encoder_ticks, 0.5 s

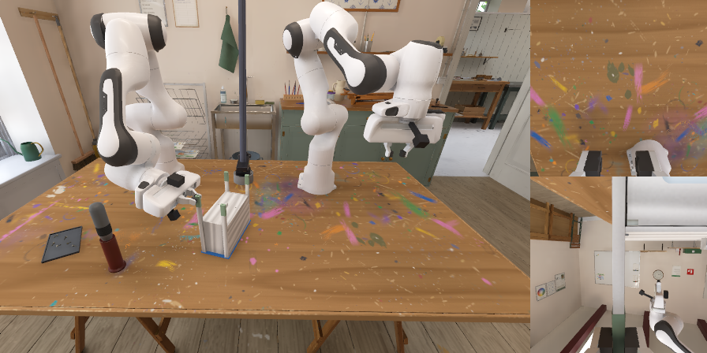R joints 5 8 10 147 113 65 23, 495 -96 202, 27 94 -21, -96 28 0, 8. L joints -45 -30 23 146 13 62 -30, 430 491 330, 1 0 -100, 0 -100 0, 27. Camera 1107 109 591, -89 0 -45, -1 100 1
2102,2138,2167,3720,3339,2787,2308,8,1542,1710,2312,3713,2199,2751,1701,27

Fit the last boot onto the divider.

2101,2160,2166,3715,3343,2791,2291,0,1542,1710,2312,3713,2199,2751,1701,27
